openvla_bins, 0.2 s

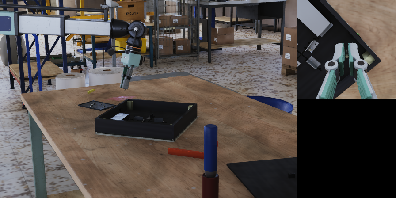R -97 -57 2007, -24 96 13, -46 -23 86, 6. Base. Camera 583, -2 -97 -25

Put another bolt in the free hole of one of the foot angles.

133 131 118 133 154 125 0 128 128 128
